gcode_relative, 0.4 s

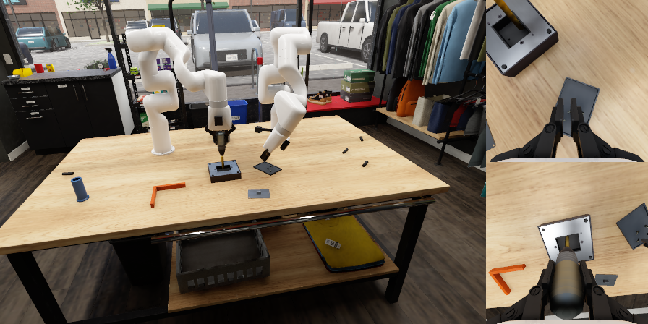R 379 -31 168, 0 -1 -100, 17 99 -1, 36. L 402 167 78, -30 -42 -86, -79 61 -2, 10. Camera 1522 -112 629, -88 14 -45, 17 98 -4

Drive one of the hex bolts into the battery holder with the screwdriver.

T1 G91 G1 X0.1 Y0.1 Z-0.4 A0.0 B0.0 C0.0 S0.2
T2 G91 G1 X3.4 Y4.5 Z-4.8 A9.1 B-7.6 C-12.9 S10.0
